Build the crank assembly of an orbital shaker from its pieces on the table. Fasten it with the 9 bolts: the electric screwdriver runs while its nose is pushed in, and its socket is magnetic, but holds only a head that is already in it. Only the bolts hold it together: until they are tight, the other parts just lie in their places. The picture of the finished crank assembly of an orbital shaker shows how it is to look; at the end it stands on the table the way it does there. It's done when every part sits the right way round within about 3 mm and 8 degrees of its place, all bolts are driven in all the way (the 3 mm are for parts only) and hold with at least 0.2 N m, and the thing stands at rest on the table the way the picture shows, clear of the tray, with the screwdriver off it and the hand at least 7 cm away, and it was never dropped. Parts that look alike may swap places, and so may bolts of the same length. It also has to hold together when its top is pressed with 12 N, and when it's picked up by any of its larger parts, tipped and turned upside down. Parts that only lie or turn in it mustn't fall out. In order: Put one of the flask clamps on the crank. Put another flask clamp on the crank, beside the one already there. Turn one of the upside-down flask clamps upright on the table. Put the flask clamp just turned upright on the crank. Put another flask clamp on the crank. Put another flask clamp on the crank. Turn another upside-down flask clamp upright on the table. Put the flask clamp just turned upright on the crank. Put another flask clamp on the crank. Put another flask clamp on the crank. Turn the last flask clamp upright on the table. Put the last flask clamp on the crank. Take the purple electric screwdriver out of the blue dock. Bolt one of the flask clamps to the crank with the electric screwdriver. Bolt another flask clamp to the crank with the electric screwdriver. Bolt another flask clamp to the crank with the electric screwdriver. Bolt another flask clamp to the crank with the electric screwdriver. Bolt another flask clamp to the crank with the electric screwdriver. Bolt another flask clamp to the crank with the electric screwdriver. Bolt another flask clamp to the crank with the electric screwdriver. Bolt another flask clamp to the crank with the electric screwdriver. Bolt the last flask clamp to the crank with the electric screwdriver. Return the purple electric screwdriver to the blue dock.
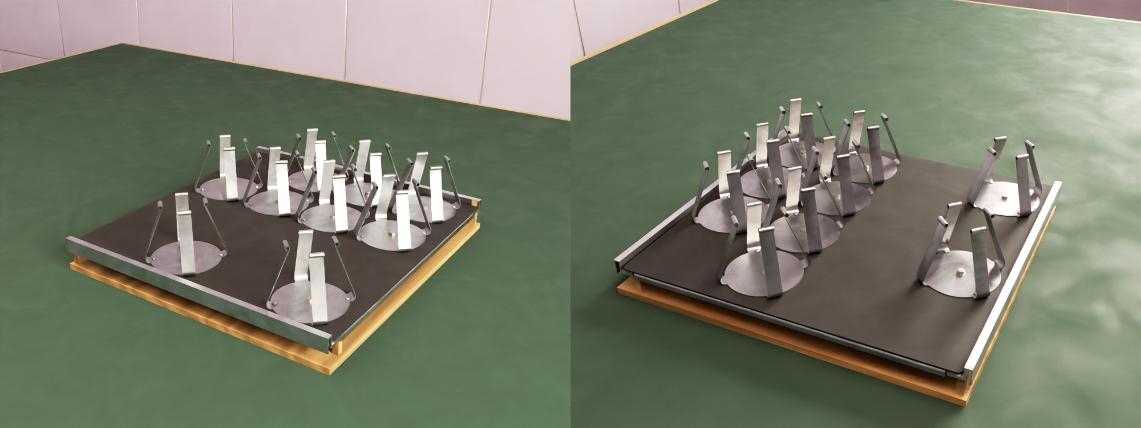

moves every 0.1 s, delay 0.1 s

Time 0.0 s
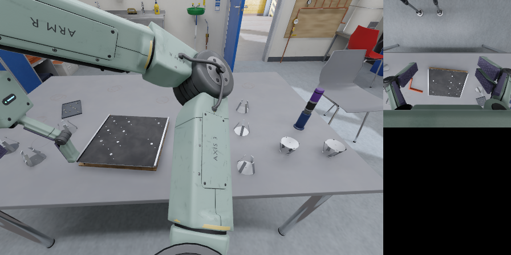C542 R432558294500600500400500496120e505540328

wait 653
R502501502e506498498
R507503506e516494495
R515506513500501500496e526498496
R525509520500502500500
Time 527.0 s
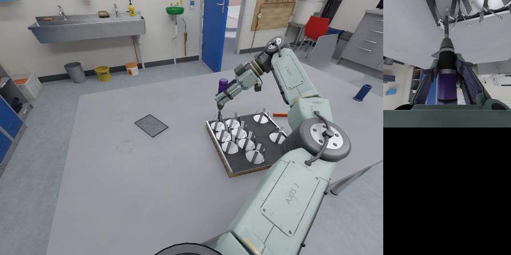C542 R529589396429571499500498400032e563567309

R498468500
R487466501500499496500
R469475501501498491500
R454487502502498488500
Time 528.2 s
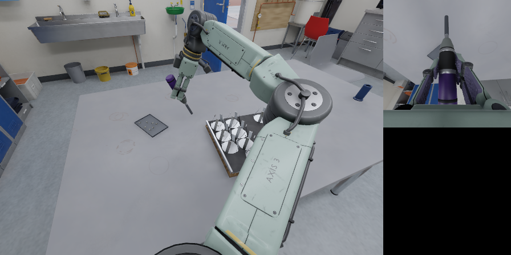C542 R483585395466594505508508401032e548548315

R454520495507497487500e475501516
R454522494508497487500
R455521493509497487500e473505516
R454520492509496488500
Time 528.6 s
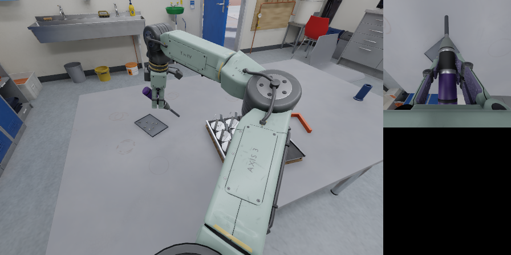C542 R463594393486598514515516402032e538547321

R455522492510496489500
R457523491511495489500e467504513
R459523490511495489500e465512515
R460527492511496489500
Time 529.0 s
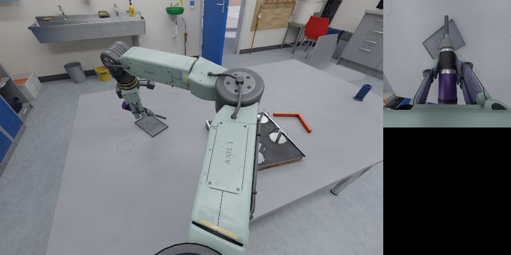C542 R444604390501596528525527407032e524548328

R461529494511496489500
R469527497509497491500
R484523499505498495500
R495518500
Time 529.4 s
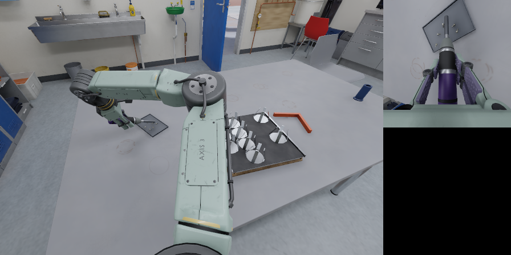C542 R430616388513590541534535413032e508552332

R500512500
R501507500
hold
hold
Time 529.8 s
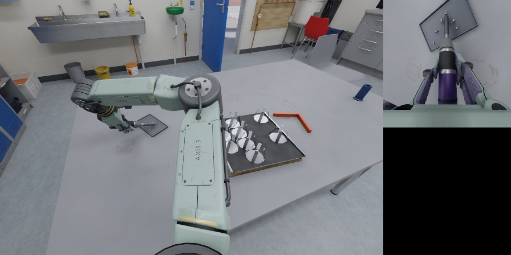C542 R429621388514589543535536414032e506554333

hold
hold
hold
R500501499499500501500
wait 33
R502500500499499502500
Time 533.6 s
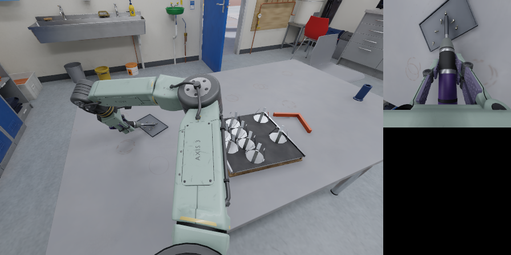C542 R429621388515589543536536414032e505554333

R503500500499498502500
R503500501
hold
R502501502
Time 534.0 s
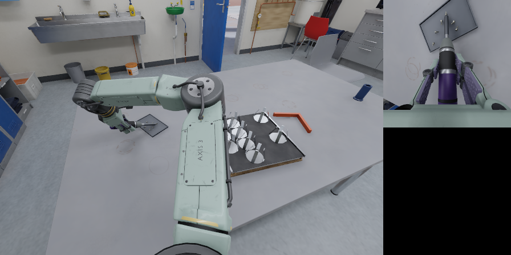C542 R430621388513589543537536414032e507554333

R503501502499500501500
R503501502
R502500502
R503500502
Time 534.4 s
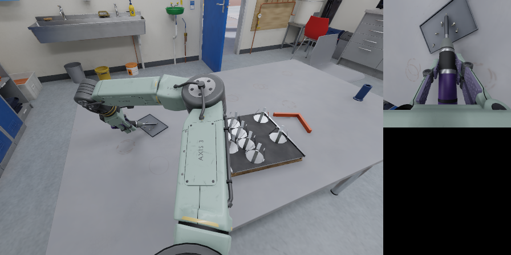C542 R431621389514589543537536414032e508554333

R505500503
R506501503
R506501504
R505501504
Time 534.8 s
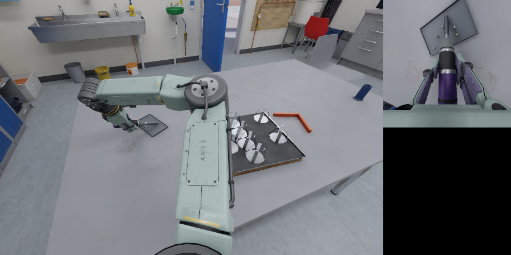C542 R433621390513589543537536414032e509554333

R503500503
R502500502
R502500502
hold
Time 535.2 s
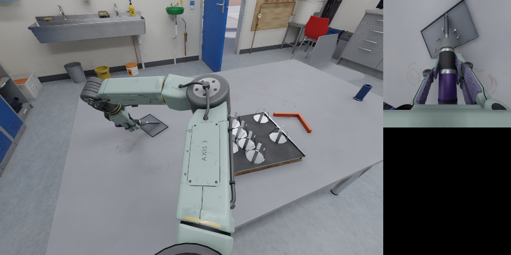C542 R435621391513589543537536414032e510554333

R502500501
hold
R502499501
hold
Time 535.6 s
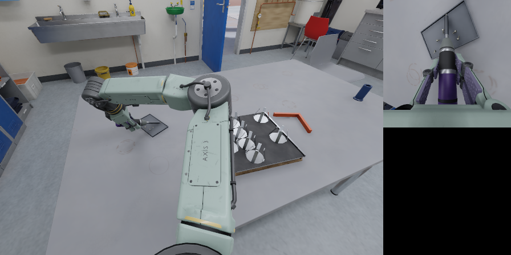C542 R435621391513589543537536414032e511554333

hold
hold
hold
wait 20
R500498500
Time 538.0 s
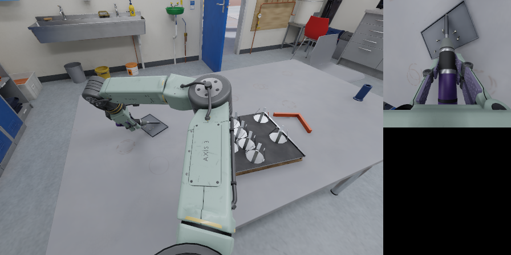C542 R435621391513590543537536414032e511554333

R499492499
R502484501499502501500
R512473506497506503500
R523469511496510506500
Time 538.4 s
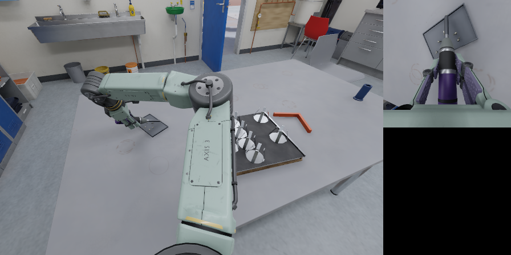C542 R436616392513590541534535413032e511553332

R532471517495514508500
R537475519494515508500
R539478521493516508500
R540478521494516508500
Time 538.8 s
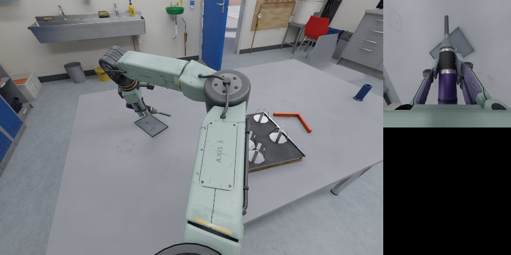C542 R450605399509595531512530405032e519550330

R542478519495515508500
R544476519495515509500
R547475518496516510500
R548476516498516510500
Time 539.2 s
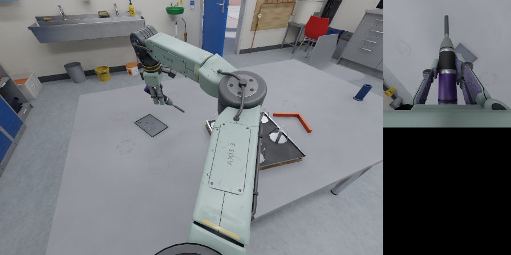C542 R469595407502598521486521403032e526550328

R548478514499515510500
R548478513499514510500
R548480511499514510500
R549481509500514510500
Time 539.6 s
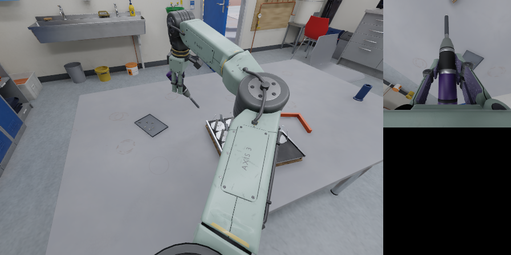C542 R490586413491598519462515409032e534549324

R551484509501514510500
R554486508502515510500
R554489506503515509500
R553491504503514509500
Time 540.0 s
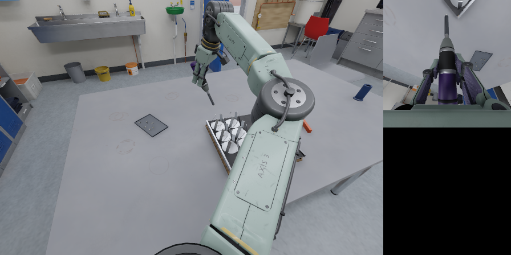C542 R512580416480595524441508420032e543550319

R554492501504514509500
R556493499505515509500
R554494496506514508500
R556495496506514508500
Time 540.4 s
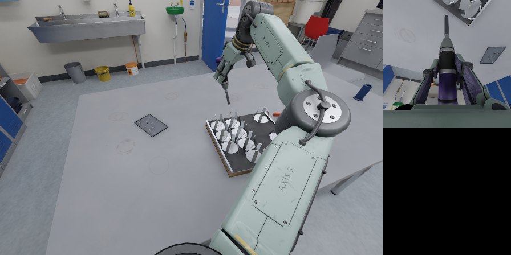C542 R535577417474590535424504435032e555552311

R556496494507514508500e528513476
R555497493508515507500
R552496492509515506500
R551496492509515506500
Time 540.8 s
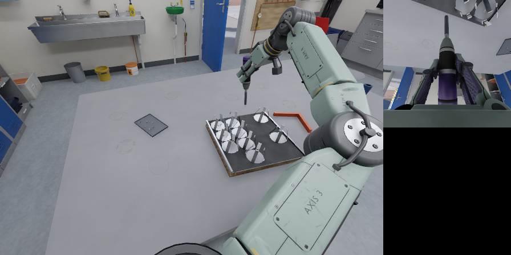C542 R559575414474582551412502452032e567556300

R553498491510515506500
R549505491509514505500
R536517493507510504500
R521528496504507502500
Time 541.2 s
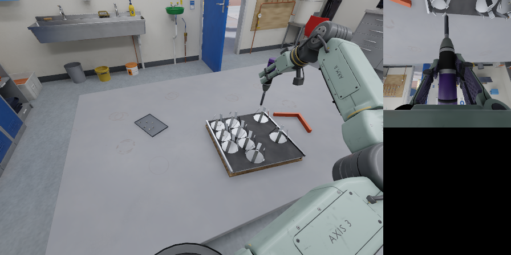C542 R580577411480572566404499472032e577561287

R508531499
R501526499
R500517499500500500500
R501509499
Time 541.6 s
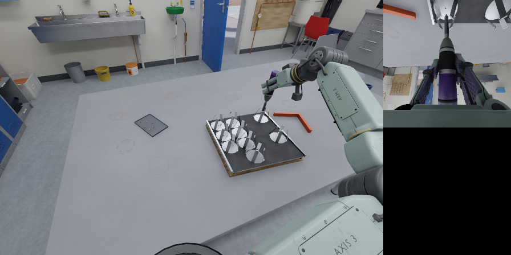C542 R583589410482571569403499476032e581569282

R500504499
R500502499
hold
hold
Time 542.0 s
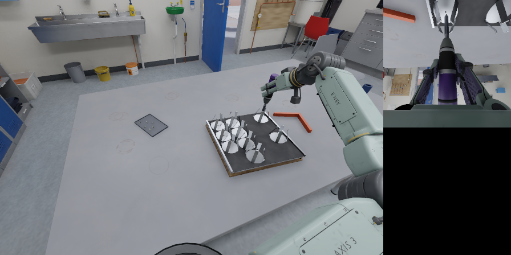C542 R583591410482571569403499476032e581571281

hold
hold
hold
hold
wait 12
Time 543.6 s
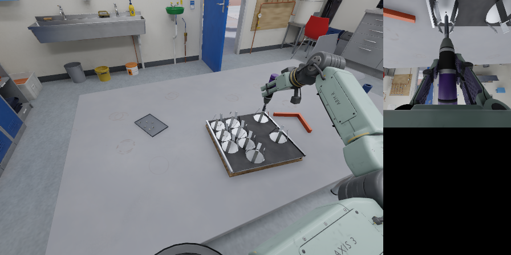C542 R583591410482571568403499476032e581571281

hold
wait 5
R500501500
R501503499
R501504499
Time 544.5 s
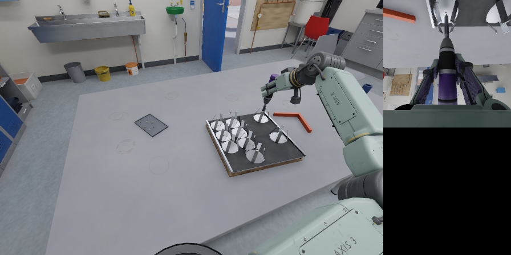C542 R583592410482571568403499476032e581571281

R501504499
R500503500
R500503500
hold
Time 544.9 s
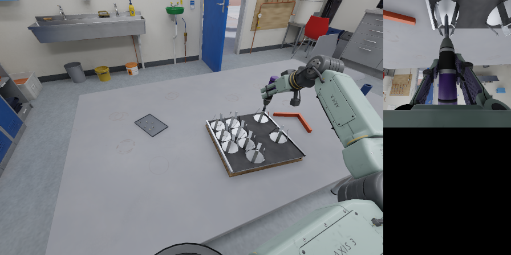C542 R584594410482571569403499476032e582572281

R500500499
hold
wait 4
R500500500
R500502500
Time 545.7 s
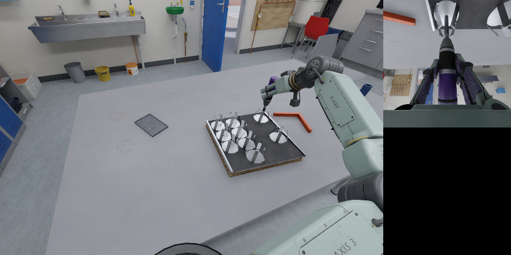C542 R584594410482571568403499476032e582572281

R500504500
R500504500
R501506500
R501507500
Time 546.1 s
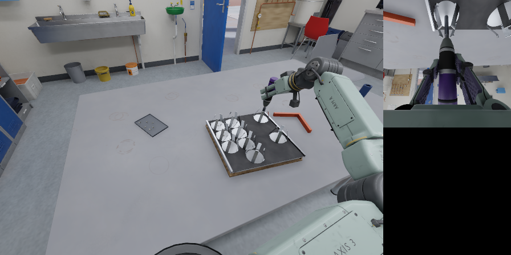C542 R584595410482570569403499476032e582573281

hold
R500506501
hold
hold
